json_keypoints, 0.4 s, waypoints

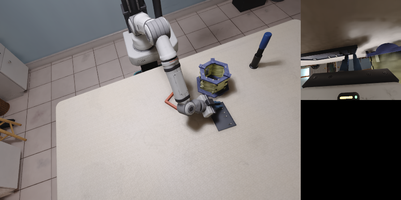R 642 280 23, -8 85 -53, -100 -5 8, 13. Base. Camera 1062 -42 937, -53 -2 -85, 23 96 -17
{"arm": {"points": [652.2, 178.0, 85.8, 658.5, 280.3, 21.2, 625.8, 278.8, 23.9]}, "base": [0.0, 0.0, 0.000]}

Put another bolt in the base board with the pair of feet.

{"arm": {"points": [653.6, 179.5, 82.4, 658.5, 281.8, 18.0, 628.8, 280.4, 20.5]}, "base": [0.8, 0.1, 0.000]}
